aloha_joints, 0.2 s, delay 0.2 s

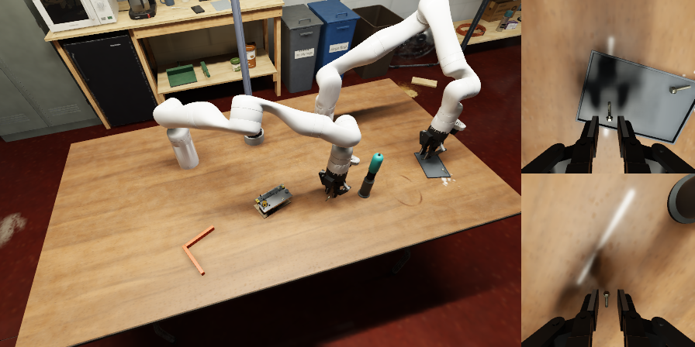R joints 39 70 -48 51 46 74 44, 438 208 43, 0 -1 -100, 86 50 -1, 22. L joints -81 56 -56 101 56 56 90, 369 676 47, 0 0 -100, 100 3 0, 22. Camera 1001 -186 923, -64 13 -76, 26 96 -5
[-1.416, 0.974, -0.980, 1.759, 0.975, 0.979, 1.567, 0.26, 0.686, 1.221, -0.832, 0.891, 0.810, 1.293, 0.768, 0.26]

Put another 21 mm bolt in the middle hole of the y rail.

[-1.416, 0.974, -0.981, 1.759, 0.975, 0.979, 1.567, 0.26, 0.684, 1.233, -0.822, 0.914, 0.815, 1.262, 0.748, 0.21]
